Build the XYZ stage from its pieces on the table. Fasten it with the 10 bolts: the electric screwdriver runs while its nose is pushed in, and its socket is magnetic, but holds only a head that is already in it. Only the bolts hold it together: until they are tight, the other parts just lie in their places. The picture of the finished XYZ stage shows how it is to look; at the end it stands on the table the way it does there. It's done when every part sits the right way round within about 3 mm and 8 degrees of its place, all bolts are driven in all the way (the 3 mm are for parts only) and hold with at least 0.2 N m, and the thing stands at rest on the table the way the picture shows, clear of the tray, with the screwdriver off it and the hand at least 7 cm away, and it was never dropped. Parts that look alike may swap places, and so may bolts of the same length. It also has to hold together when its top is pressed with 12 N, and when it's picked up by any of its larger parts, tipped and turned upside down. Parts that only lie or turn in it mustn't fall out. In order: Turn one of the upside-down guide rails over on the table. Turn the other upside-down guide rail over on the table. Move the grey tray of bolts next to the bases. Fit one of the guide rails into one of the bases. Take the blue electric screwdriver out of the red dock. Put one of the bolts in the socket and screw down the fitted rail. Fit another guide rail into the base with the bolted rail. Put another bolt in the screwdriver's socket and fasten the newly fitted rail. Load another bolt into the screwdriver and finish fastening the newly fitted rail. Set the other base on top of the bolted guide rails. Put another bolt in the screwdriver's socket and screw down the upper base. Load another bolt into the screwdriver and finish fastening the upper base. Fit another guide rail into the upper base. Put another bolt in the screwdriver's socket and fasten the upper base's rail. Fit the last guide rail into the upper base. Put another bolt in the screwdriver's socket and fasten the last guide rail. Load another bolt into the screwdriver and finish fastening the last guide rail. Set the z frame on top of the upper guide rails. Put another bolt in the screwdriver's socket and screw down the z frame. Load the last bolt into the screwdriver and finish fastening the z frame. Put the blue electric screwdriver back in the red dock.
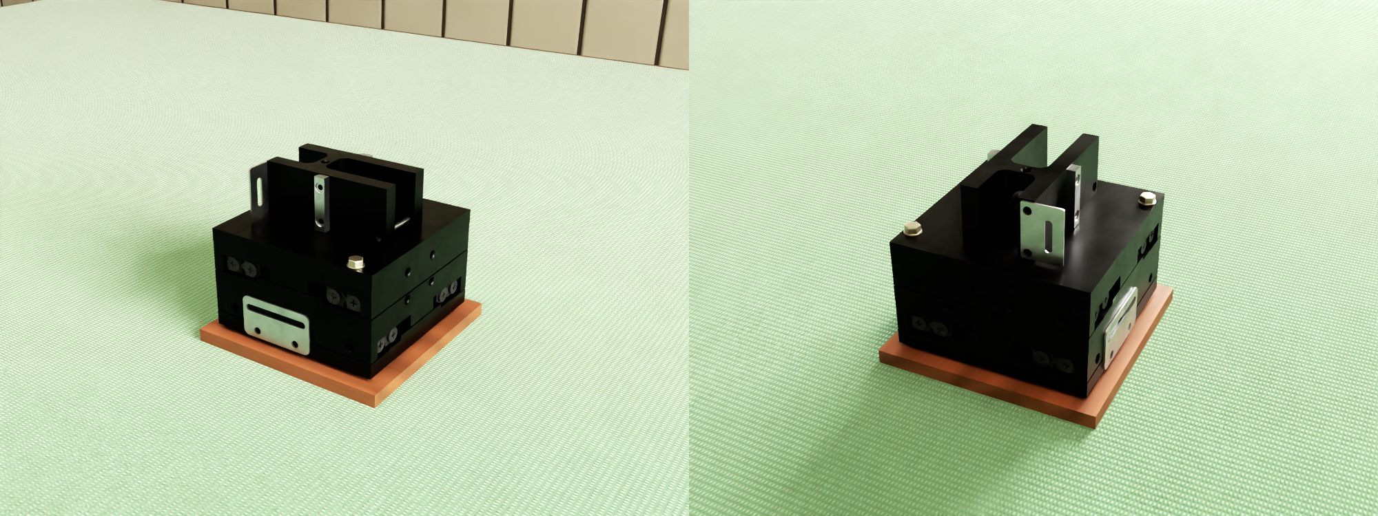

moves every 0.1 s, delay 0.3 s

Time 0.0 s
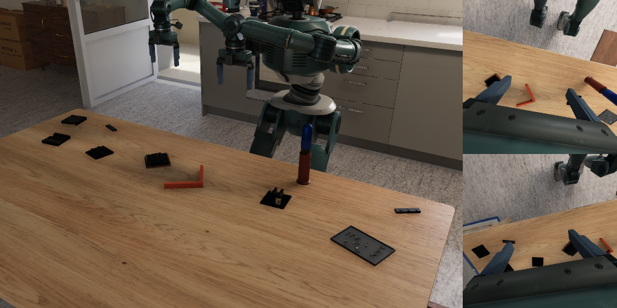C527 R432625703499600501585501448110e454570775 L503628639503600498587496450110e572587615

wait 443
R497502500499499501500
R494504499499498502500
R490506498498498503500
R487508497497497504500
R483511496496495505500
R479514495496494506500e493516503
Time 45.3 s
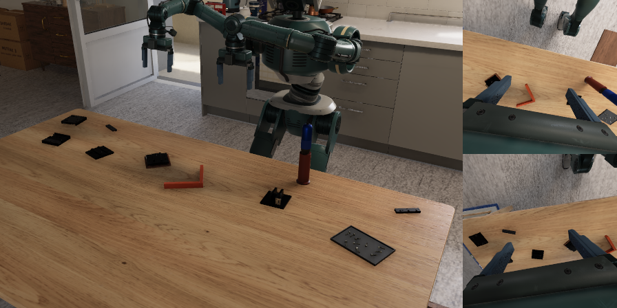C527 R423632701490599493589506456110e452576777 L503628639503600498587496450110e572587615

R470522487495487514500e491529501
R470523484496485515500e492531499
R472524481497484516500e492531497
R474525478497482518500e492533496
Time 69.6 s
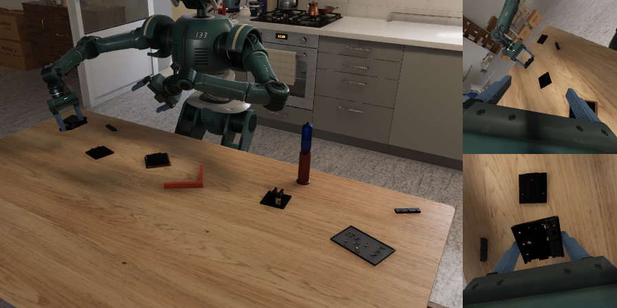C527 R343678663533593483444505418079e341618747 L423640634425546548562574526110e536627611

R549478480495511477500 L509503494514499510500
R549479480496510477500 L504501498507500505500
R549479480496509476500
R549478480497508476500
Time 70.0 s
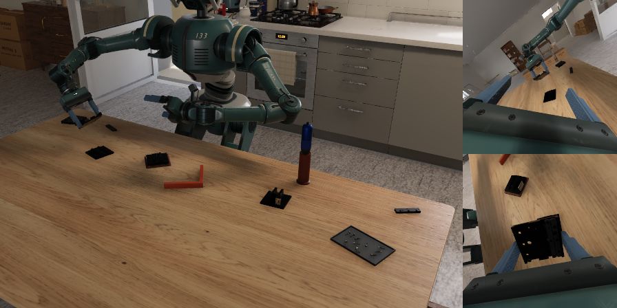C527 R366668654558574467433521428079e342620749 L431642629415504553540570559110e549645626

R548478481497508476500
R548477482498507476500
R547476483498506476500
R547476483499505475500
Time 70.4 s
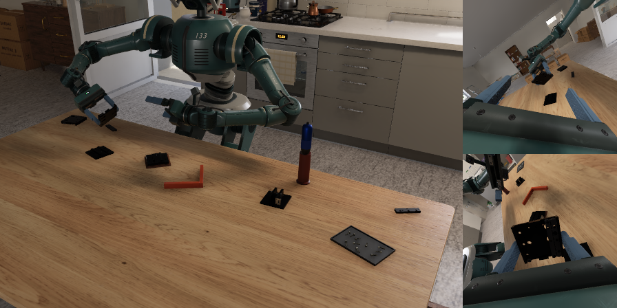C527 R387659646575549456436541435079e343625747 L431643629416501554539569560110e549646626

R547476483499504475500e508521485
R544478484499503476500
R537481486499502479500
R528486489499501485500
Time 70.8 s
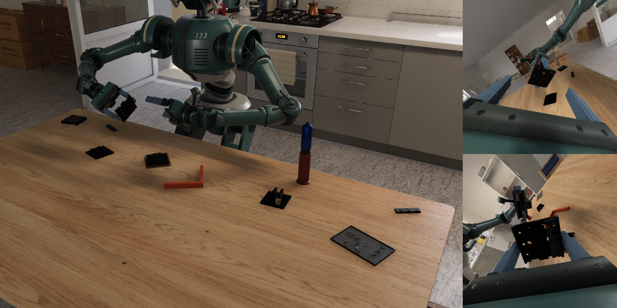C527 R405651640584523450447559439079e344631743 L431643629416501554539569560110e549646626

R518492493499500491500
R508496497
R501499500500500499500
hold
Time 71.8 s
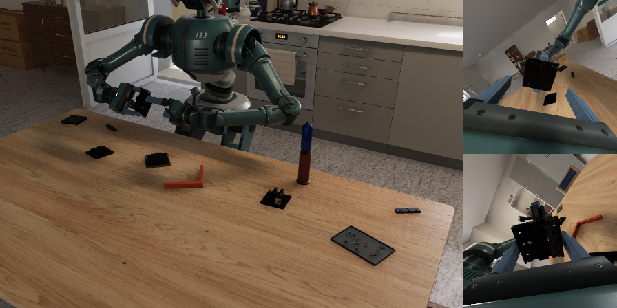C527 R421643634586499448464571439079e350642735 L431643629416501554539569560110e549646626

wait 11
L497500502500500500486
L493499504
L486499508500500499500
L479499513
L477499516499501499500e482501493
L479499514
L485500510
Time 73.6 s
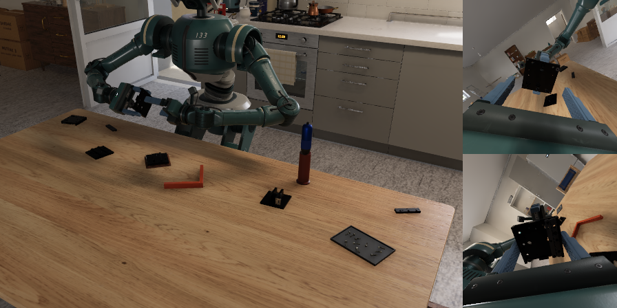C527 R421643634586499448464571439079e350642735 L427643632416502554540569560096e545647625

L490501506
L495499503
hold
hold
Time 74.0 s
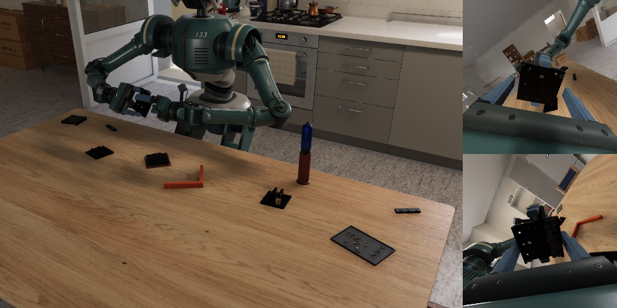C527 R421643634586499448465571439079e350642735 L419642637416503554541569559096e539648623

L500500500500500500460
L500500500500500500460
L501500499500500500460
L501500499500500500460
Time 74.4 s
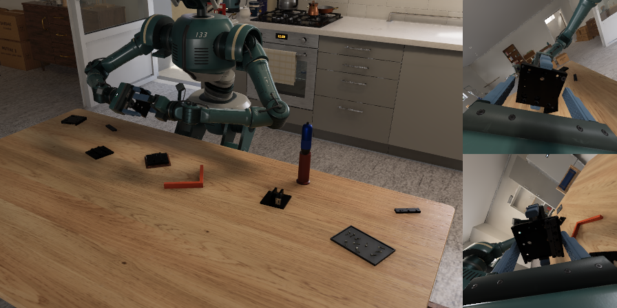C527 R421643634586499448465571439079e350642735 L418642637416503554541569559096e538648623

L500500500500500500490
L500500500500500500490
L500500500500500500490
hold
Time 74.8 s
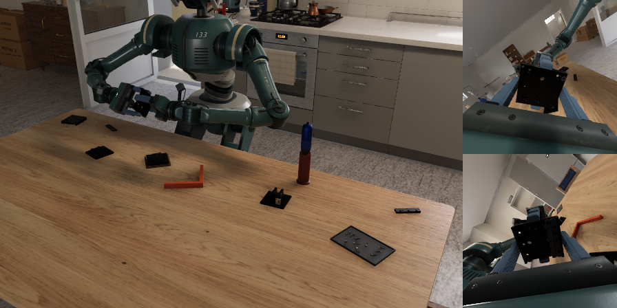C527 R421643634586499448465571439079e350642735 L418642637416503554541569559080e539648623

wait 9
R500500500500500500514
hold
hold
hold
hold
hold
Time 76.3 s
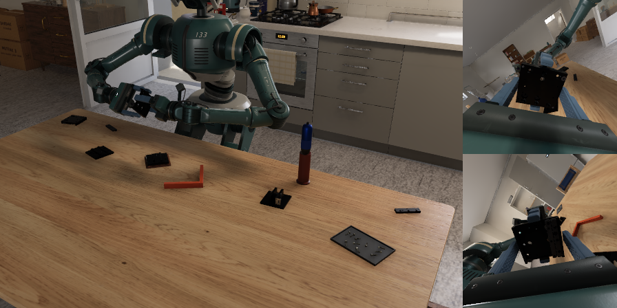C527 R421643634586499448464571439093e350642735 L418642637416503554541569559080e539648623

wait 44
R499500501
R496500503
R491499506 L501500499
R483499511 L504500497
R479500513 L508502496500500499500
R482500511 L514507496499500494500
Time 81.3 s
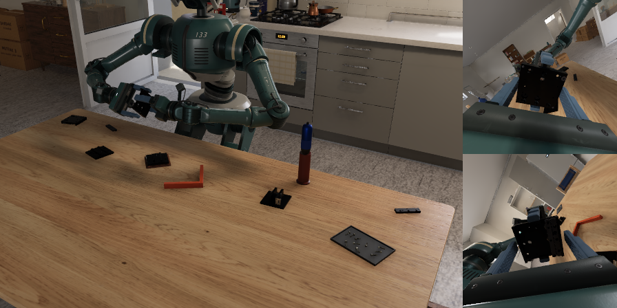C527 R419643634586499448464571439093e350641737 L418642637416503554541569559080e539648623

R488500507 L521515498497499486500
L529526501495498475500
L535536504493497466500
R500500500 L540541504492495460500
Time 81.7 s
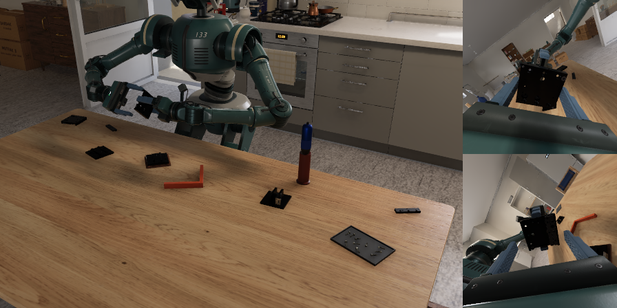C527 R412643639585499448464571440093e349640742 L421644636416506554544568559080e542646623

L543542504491493458500
L544543503490490458500
L545543502488488459500
L545541500486487460500
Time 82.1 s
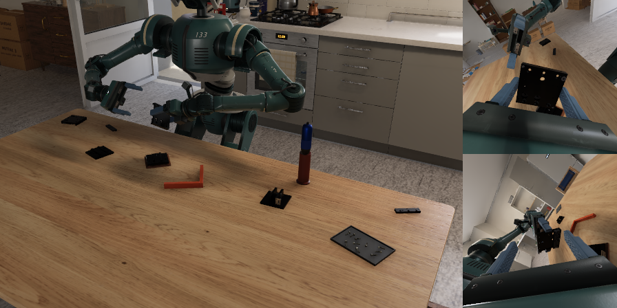C527 R411643639586499448464571439093e349639743 L436658637426548548568547556080e552629619

L544538500485486462500
L541537501484486465500
L535535501485488471500e471510490
L524530501490492481500
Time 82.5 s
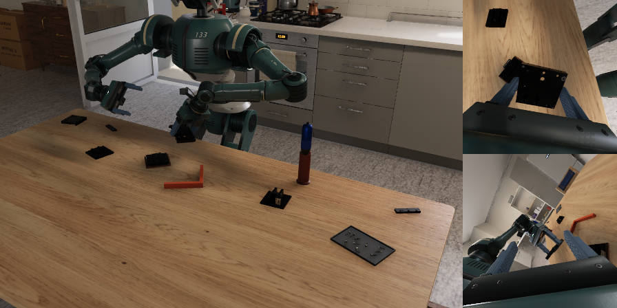C527 R411643639586499448464571439093e349639743 L455676638462589527576513564080e552621616

L513525501495496490500
L506518502498498496500
L501511501
L499505500
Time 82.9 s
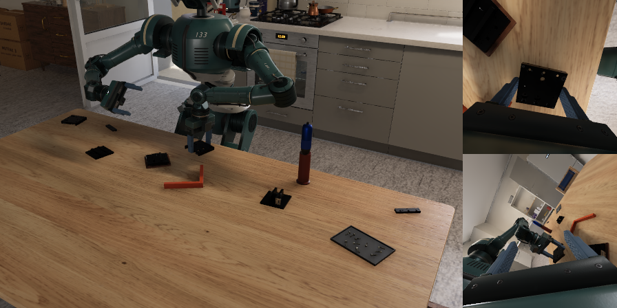C527 R411643639586499448464571439093e348639743 L469691638499600504566498575080e542624612

hold
hold
hold
hold
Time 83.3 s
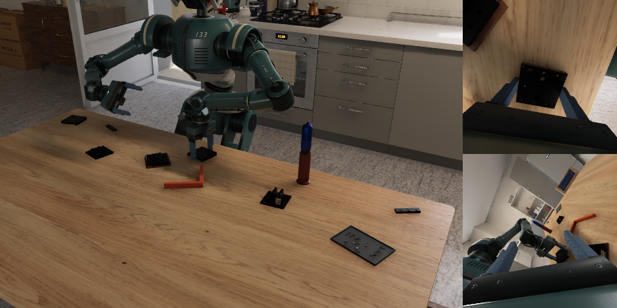C527 R411643639586499448464571439093e349639743 L471696638502600502564497576080e540627613

hold
L500501500
L500502501500500499500
L500503501
L500503500
L500502499
L500502499
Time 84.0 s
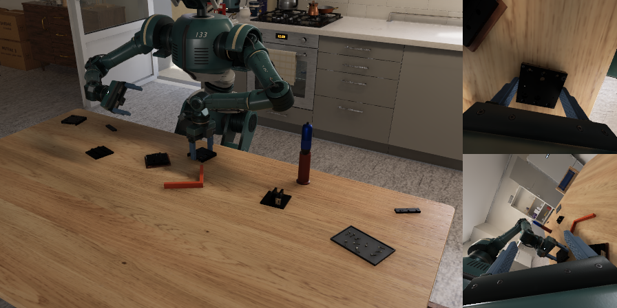C527 R411643639586499448464571439093e349639743 L471697638503600503565496576080e540628613

L500502500
L500500500
hold
hold
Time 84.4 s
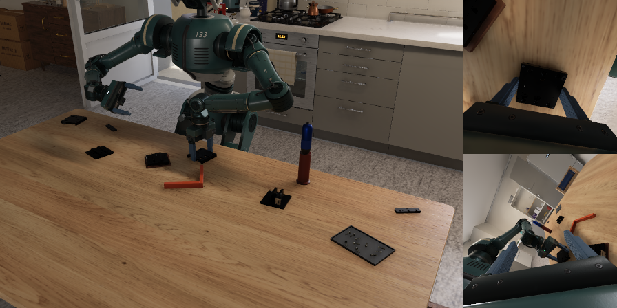C527 R411643639586499448464571439093e349639743 L471698638503600503565496576080e540628613

hold
hold
hold
hold
L500500500500500500514
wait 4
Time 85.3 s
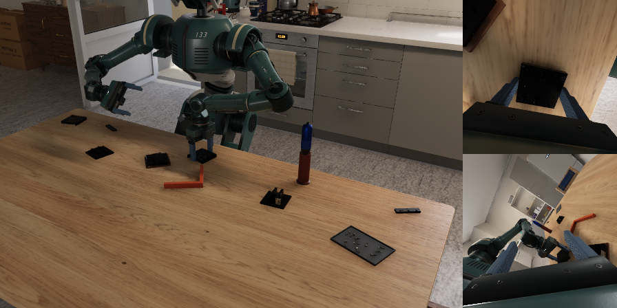C527 R411643639586499448464571439093e349639743 L471698638503600503565496576084e540628613

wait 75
R499501501500500501460 L500499500
R496505507501500505460 L500496500
R491511514503500510460 L501492500
R485520524505499517465 L501489500
R479527532507498523500 L500487500
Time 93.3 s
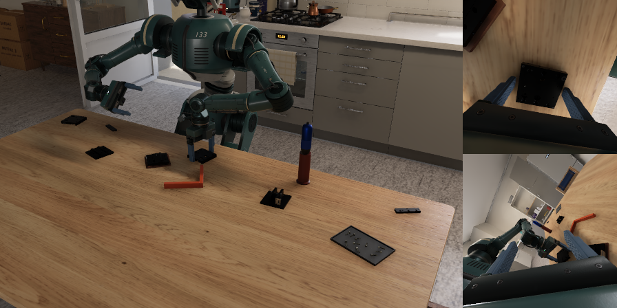C527 R411643640586499448464571439092e348639743 L471698638503600503565496576094e540628613

R475531538508498526500 L499488500
R474532541509497527500 L500491500
R474532541509496528500 L500495501
R473532540509495528500
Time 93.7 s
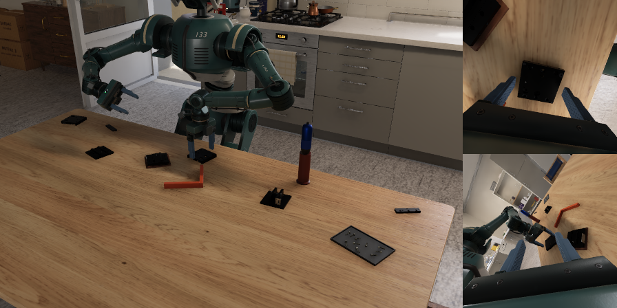C527 R403653651583527450446563444051e344626755 L471693638503600503565496576094e540626612

R472533541510495528500
R471532542511494527500
R471530542511493527500
R472529542511493526500
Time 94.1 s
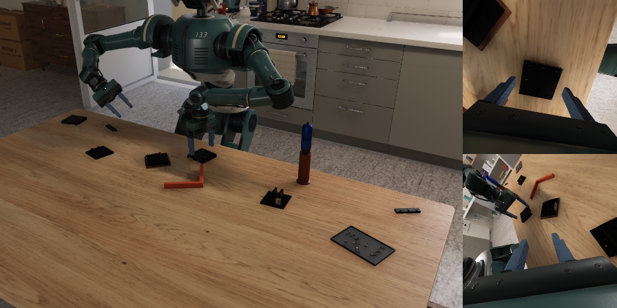C527 R391666668567563460427544447048e345616766 L471691638503600503565496576094e540625612

R472529542512493526500
R471528543513492525500
R470527542513492524500
R472525539512493522500
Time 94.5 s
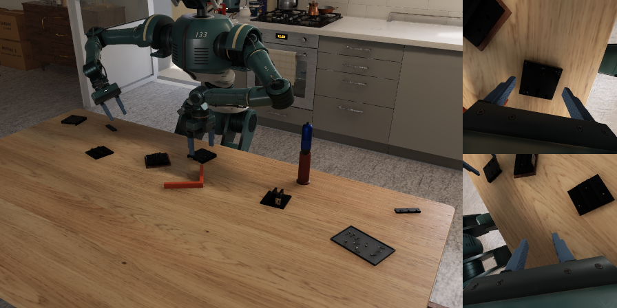C527 R380677684543587475420524446048e346611771 L471691638503600503565496576094e540625612

R479518529509495517500
R487510518507496511500
R494504508504498506500
hold
